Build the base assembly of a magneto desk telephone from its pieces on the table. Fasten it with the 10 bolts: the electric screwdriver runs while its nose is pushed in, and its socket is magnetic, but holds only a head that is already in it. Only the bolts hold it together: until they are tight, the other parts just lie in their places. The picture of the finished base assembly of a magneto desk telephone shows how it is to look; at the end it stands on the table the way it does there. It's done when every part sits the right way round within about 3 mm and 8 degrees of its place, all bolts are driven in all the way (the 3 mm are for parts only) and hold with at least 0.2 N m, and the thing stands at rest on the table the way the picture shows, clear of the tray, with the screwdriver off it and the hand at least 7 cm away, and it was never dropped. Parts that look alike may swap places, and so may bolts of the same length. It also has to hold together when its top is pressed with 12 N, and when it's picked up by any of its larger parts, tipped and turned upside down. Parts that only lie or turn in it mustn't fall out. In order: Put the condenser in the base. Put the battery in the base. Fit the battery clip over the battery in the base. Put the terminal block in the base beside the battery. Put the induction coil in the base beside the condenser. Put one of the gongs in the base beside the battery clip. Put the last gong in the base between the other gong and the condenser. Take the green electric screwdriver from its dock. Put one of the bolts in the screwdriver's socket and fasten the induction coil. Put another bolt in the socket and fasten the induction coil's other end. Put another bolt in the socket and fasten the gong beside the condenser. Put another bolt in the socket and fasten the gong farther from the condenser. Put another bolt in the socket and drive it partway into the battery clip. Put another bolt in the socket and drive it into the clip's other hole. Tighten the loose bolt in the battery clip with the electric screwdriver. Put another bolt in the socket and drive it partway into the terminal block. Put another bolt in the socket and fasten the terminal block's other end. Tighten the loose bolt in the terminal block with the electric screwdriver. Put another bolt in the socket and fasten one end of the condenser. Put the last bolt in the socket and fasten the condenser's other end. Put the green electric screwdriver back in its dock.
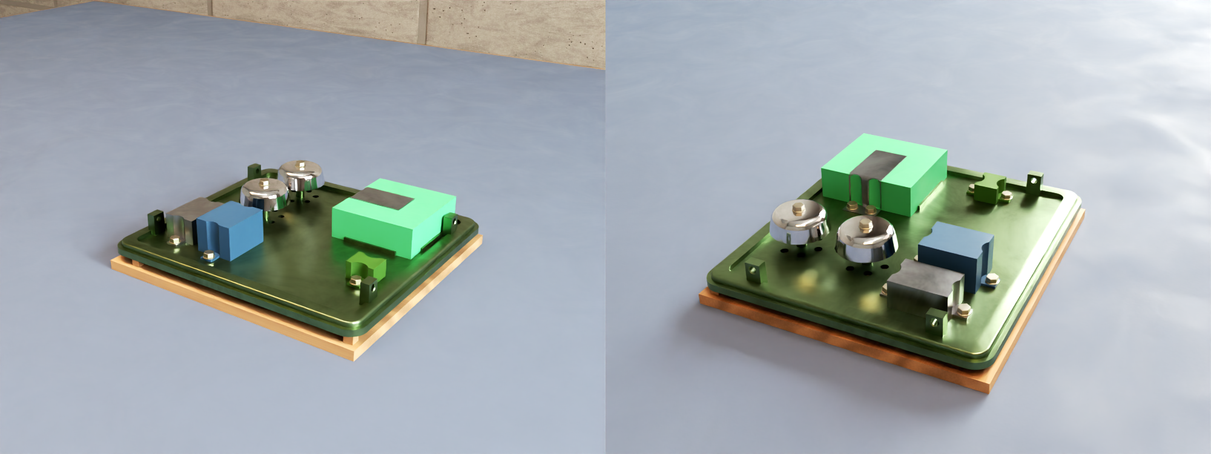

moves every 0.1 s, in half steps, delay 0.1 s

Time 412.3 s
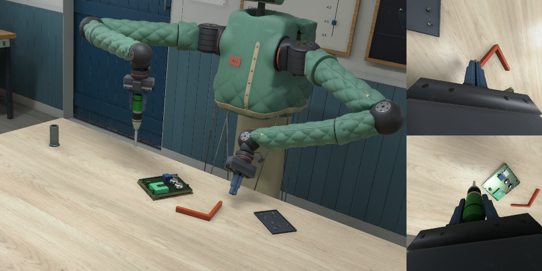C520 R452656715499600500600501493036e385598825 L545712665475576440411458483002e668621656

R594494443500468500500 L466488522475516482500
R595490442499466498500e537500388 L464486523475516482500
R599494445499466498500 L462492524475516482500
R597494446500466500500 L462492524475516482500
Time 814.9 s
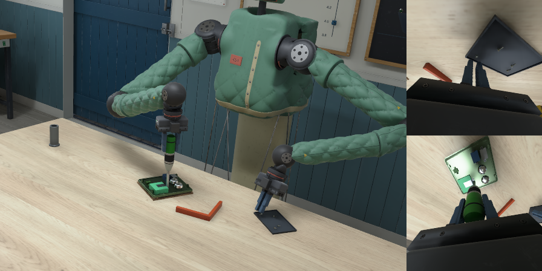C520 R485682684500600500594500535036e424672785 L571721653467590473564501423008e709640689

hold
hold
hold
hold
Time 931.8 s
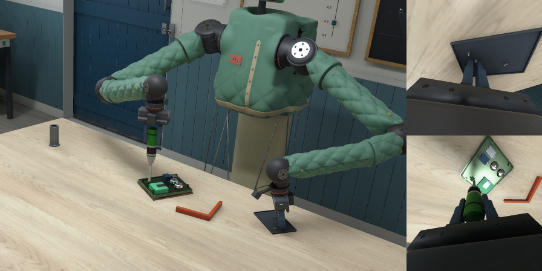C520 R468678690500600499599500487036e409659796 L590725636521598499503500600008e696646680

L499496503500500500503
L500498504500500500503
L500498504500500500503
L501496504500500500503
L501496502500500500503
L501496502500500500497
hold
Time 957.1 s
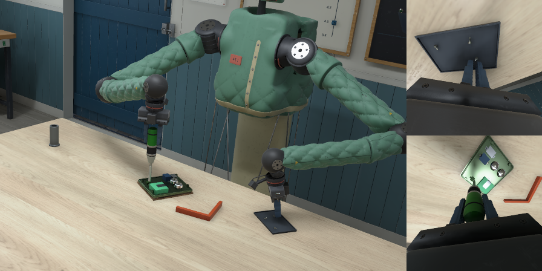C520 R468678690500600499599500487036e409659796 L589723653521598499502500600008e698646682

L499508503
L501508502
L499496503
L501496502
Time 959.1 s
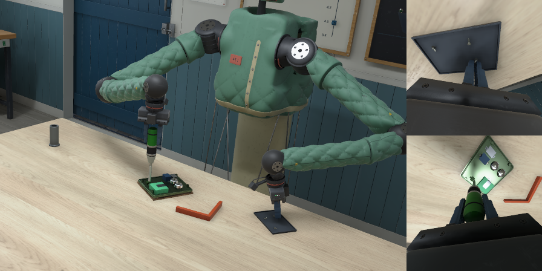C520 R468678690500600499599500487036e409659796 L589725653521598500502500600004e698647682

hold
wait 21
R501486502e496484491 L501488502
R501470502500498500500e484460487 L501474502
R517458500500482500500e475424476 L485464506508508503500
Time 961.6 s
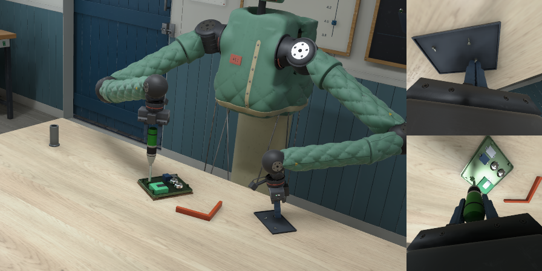C520 R468677690500600499599500487036e409658796 L589724653521598500502500600002e698647682

R543458494500460500500e475396458 L460464514524520506500
R561460486500444500500e480376445 L438470518536532509500
R567466480500436500500e497398439 L426480519542538513500
R567470480500432500500 L421484519543540517500
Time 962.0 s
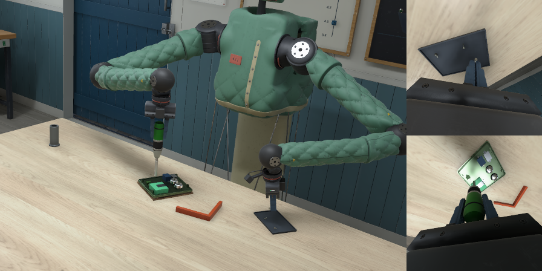C520 R475670688499600499599501510036e403639789 L582718655518598511515486598002e694648679

R569472483500434500500 L422486520542540520500
R569470485499434498500 L423486522541540522500
R571468482499432498500e535478436 L420484521542538529500
R565470480500434500500 L426486519540534529500
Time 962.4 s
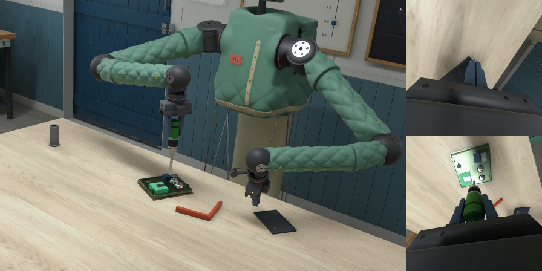C520 R490665684500600499583500555036e408630778 L566715658512592536545462581002e680657675

R568466477500434500500 L425484517541534533500
R566470478500434500500 L427482516540534536500e421538486
R563474481498436501500 L428480518536532537500e427518480
R564474483497434499500 L424480520536530542500
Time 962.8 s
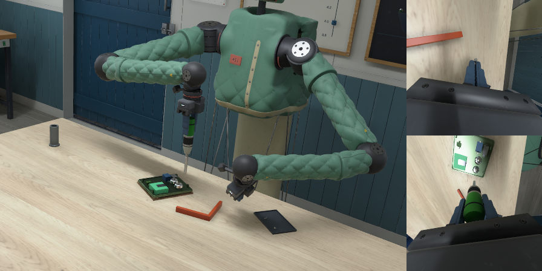C520 R503660679500600500549500587036e414625766 L551713661504580560571456554002e667665673

R562474484499436498500 L424482515536526542500
R561478486500440500500 L422484516537524543500e421528491
R558484488500448500500 L424482515533522545500e421516486
R539496491500462500500 L435482522527518541500
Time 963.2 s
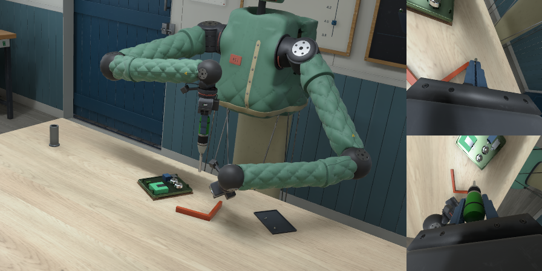C520 R516656675500600500506500600036e422621756 L535710664496562579591470528002e653670670

R522508496499480498500 L448486536522512534500
R509510501499492498500 L464488540515508522500
L483492533
L494494522
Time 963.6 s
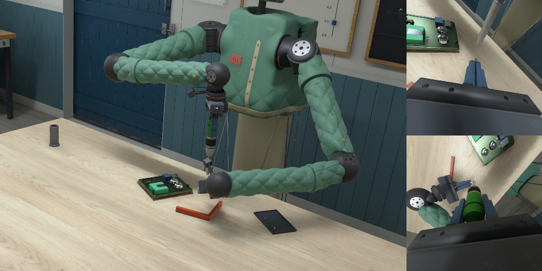C520 R522658673501600500487500599036e426621753 L524707670492547588598490515002e645675671

hold
hold
R499496503 L501498502500500500500
hold
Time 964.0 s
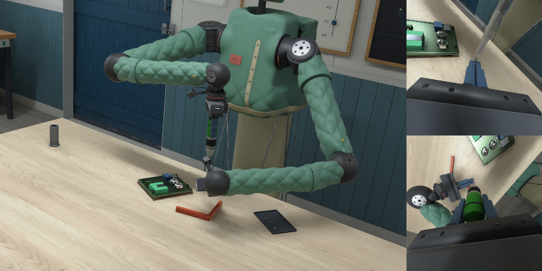C520 R522658673501600500487500599036e426621753 L523707672492546588598490514002e645676672

hold
hold
hold
hold
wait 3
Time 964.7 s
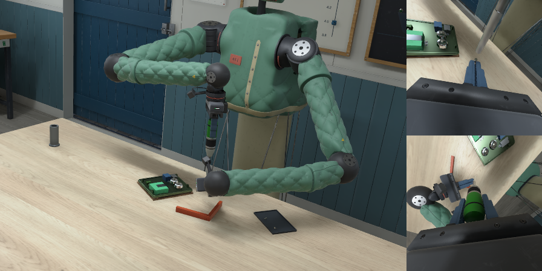C520 R522658673501600500487500599036e426622753 L523707672492546588598490514002e645676672

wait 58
R501496502
R503506501
R503514501
R503514501
R501506502
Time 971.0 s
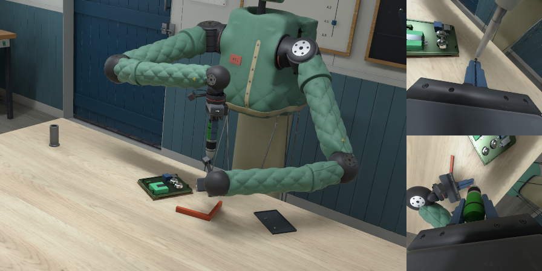C520 R522661673501600500487500599036e426623753 L524707672492546588598490514002e645676672

L499494503
R499496503
L501496502
hold
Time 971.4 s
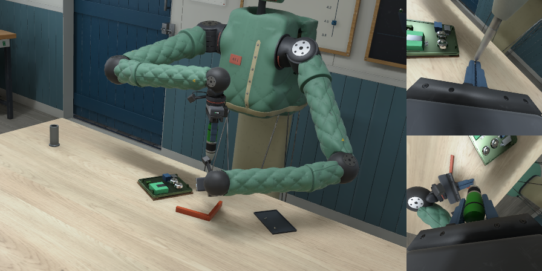C520 R522662672501600500487500599036e427624753 L523707672492546588598490514002e645676672

hold
L499496503
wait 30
R500498504
R500504504500502500500
R500504506501536502500
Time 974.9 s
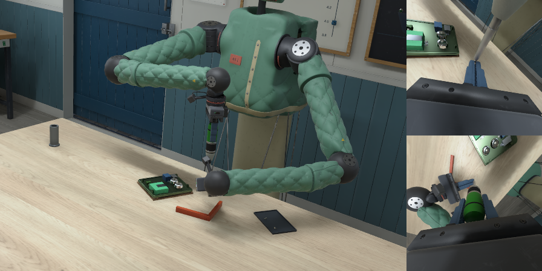C520 R522662672501600500487500599036e427624753 L523707672492546588598490514002e645676672

R502500506501578502500
R502498506498606501500e508522499
R501498504500612500500
R500498504500612500500
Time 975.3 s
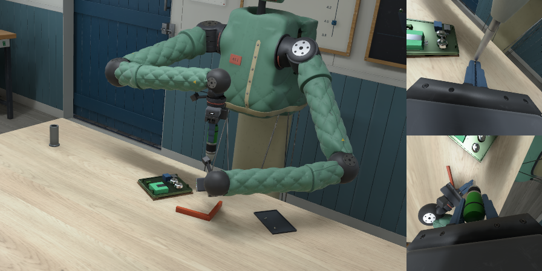C520 R523663673500600500533500594036e427626753 L524707672492546588598490514002e645676672

R500500504500612500500
R501498504497614499500
R501498504498612501500e511530500
R503498501500612500500
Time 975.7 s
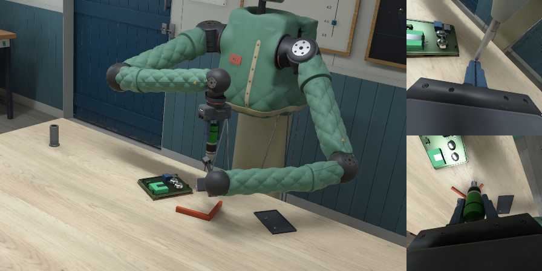C520 R523663673500600499591500542036e429632753 L523707672492546588598490514002e645676672

R503498501500612500500
R501498504500612500500e514534498
R501498504499608498500
R501498504499576498500
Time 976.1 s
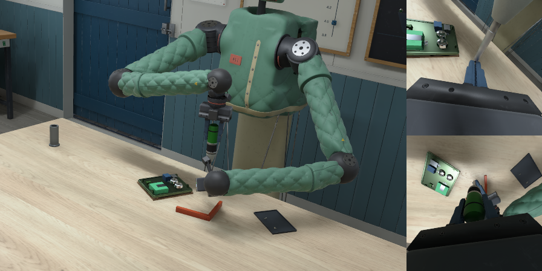C520 R523663672499600499593500464036e431638753 L524707672492546588599490514002e645676672

R501496504500536500500
hold
R501498504
hold
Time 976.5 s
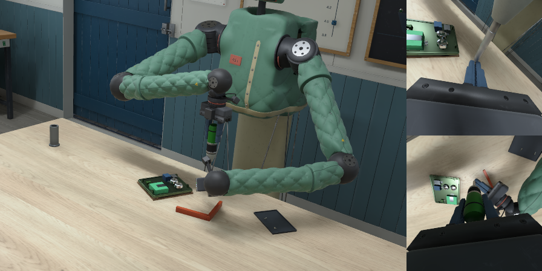C520 R523663672499600499576500435036e432641753 L524707672492546588598490514002e645676672

hold
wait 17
Re496490500
R500500504499488498500e487466499
R500500504499454498500e482454499
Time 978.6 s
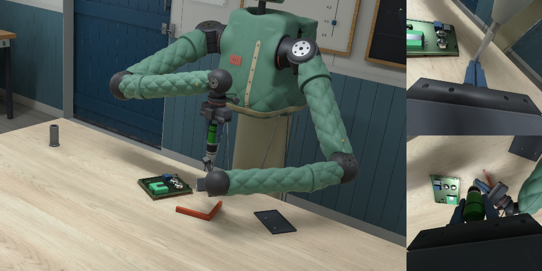C520 R523663672499600499576500435036e432640753 L524707672492546588598490514002e645676672

R500498504499420498500
R500498504502398499500
R500498504502390499500
R500498504502390499500e493476499
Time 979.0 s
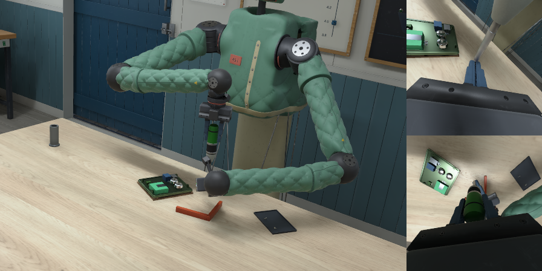C520 R523663673499600499599501488036e429632753 L524707672492547588598490514001e645676672

R498498505501388497500
R498498505502386499500
R498498505502388499500
R500498504502388499500e500480496
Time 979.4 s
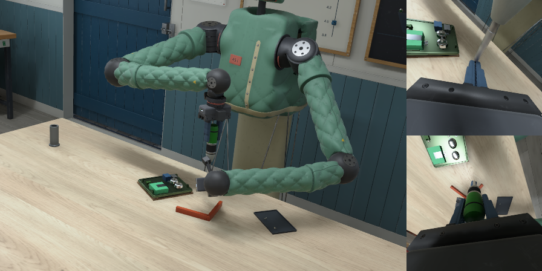C520 R523664673500600499578501562036e427626753 L523707672492547588598490514002e645676672

R499498503503386501500 L500494500503500501500
R499498503503388501500
R499498503503394501500
R497496503503426501500
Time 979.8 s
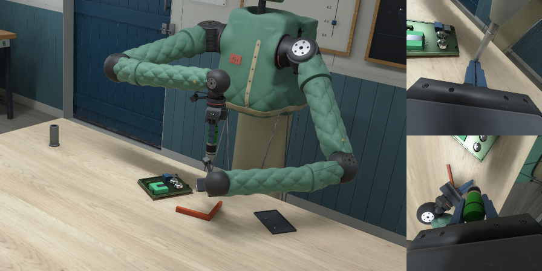C520 R523664673501600499510501600036e426622753 L523707672491546589599491514001e645676672

R498496505501470502500
hold
hold
R499496503503500501500
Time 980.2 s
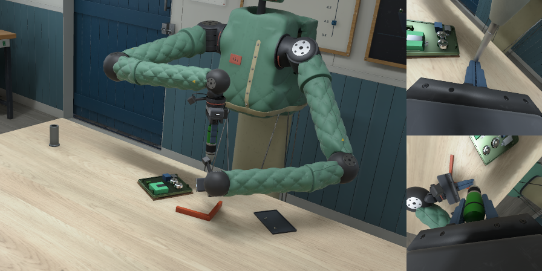C520 R523664673501600499487501599036e425621753 L523707672491546589599491514001e645676672

hold
hold
hold
hold
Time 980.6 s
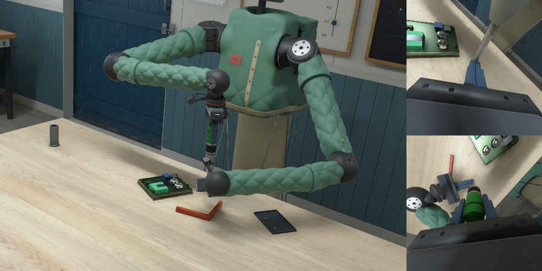C520 R523664673501600500487501599036e425621753 L523707672491546589599491514000e645676672

hold
hold
R500496504
hold
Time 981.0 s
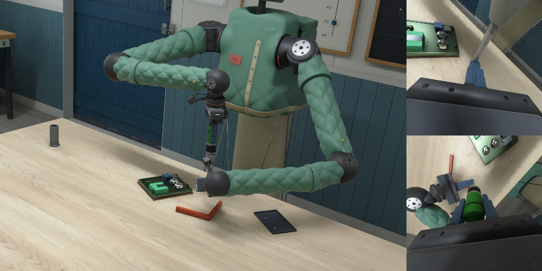C520 R523664673501600500487500599036e426621753 L523707672491545589599491514000e645676672

hold
hold
L501498502
hold
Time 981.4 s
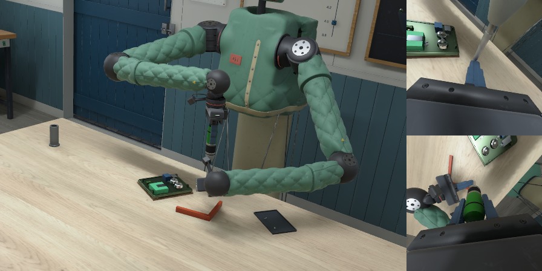C520 R522664673500600500487500599036e426621753 L523707672491545589599491514000e645676672

L500498504
L500496504498500501500
hold
hold
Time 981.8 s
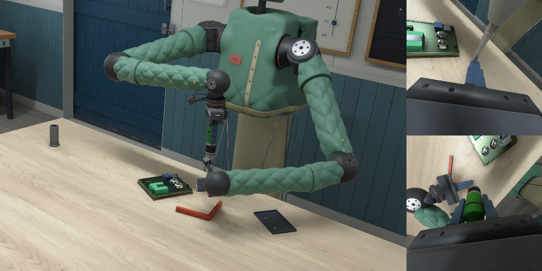C520 R522664673500600501487500599036e426621753 L524707672491546588599491514000e645676672

L499498503
hold
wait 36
L501496502499500498514
L501496502499500498511
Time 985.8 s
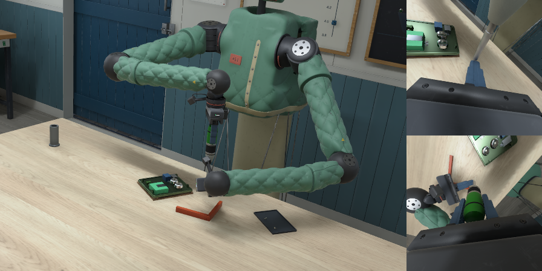C520 R522664673500600500487500599036e426621753 L523707672491546588599491514000e645676672

L499496503500500500500
hold
hold
L501498491
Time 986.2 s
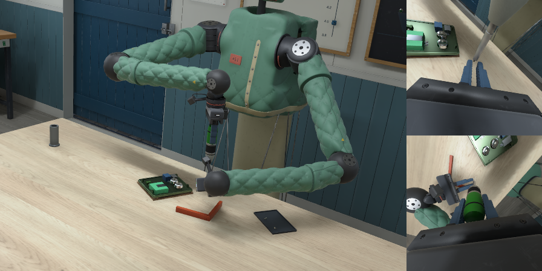C520 R522664673500600500487500599036e426621753 L523707672491546588599491514011e644676672

L504498477
R497486503 L516500455494496490500
R491476506 L532502440484492476500
R464478517 L552504441474484463500
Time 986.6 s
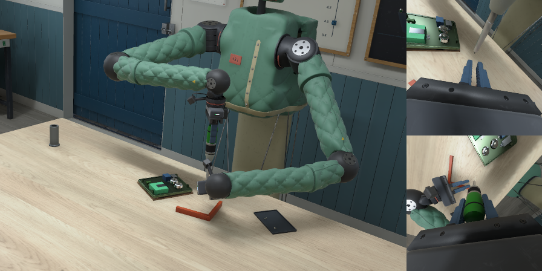C520 R522663673500600500487500599036e426620753 L526708665492548587598486516011e644675671

R434492529e455498544 L565508457469478454500
R410504538 L573508466465474451500e549450482
R403506543 L576510469465474451503
R401510544 L577508467464470454500
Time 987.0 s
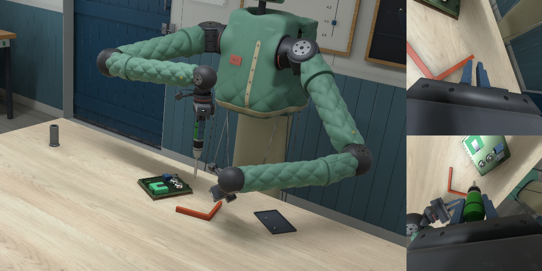C520 R508663679500600500487500599036e417619762 L539710656498568574585463536011e653665667

R401516542 L578512469461466457500
R401516538 L575510466460464460495
R403512537 L573510467462464464500
R403510539 L574508464461462466500
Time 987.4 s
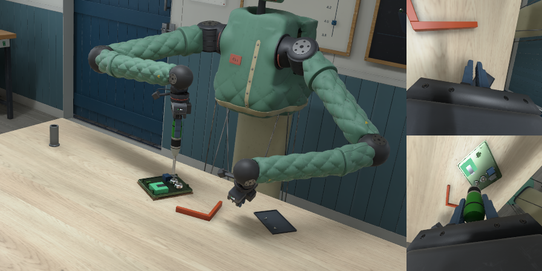C520 R488667687500600500487500599036e405621778 L555713648506584554560454566008e667655667

R405508542e461500574 L576506463457460468500
R418508537 L574502464458460471500
R431508528 L573502462457458474500
R457510515 L571502463455456479500
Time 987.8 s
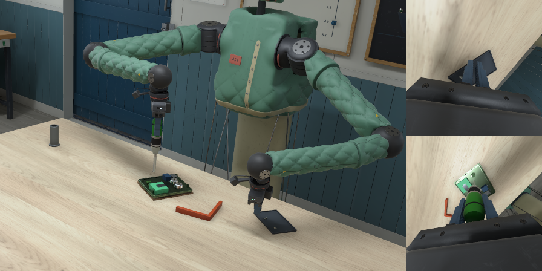C520 R470669694500600500487500599036e396621795 L570714641514594530528467590008e679647669

R477512507 L568506464456458481500
L561512469460462486500e530480511
R499500503 L549522478468470491500
L532526489479482496500
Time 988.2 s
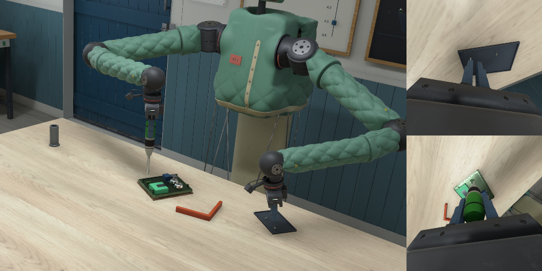C520 R465672695500600500487500599036e394622799 L583717633520598507497494600008e689641672

L514524498490492497500
L503514503
hold
hold
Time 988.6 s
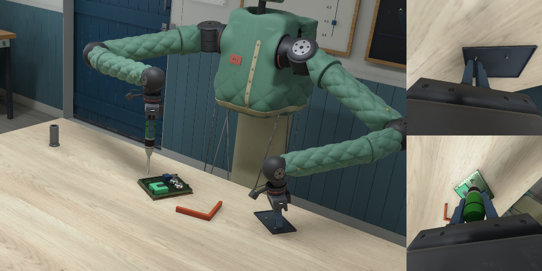C520 R465672695500600500487500599036e394622800 L586722632521598501491500600008e691640674

hold
hold
hold
hold
R499496503
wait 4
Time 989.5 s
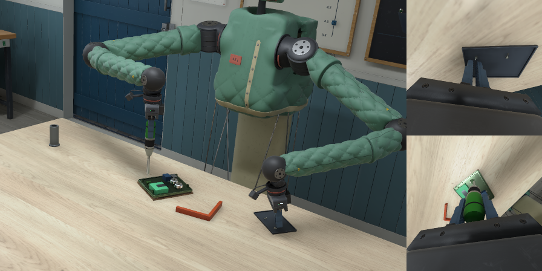C520 R465672695500600500487500599036e394622799 L586722632521598502491500600008e691640674

hold
hold
hold
hold
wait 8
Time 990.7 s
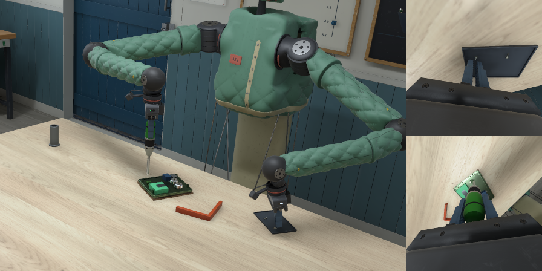C520 R465672695500600500487500599036e394622799 L586722632521598502491500600008e691640674

hold
hold
hold
hold
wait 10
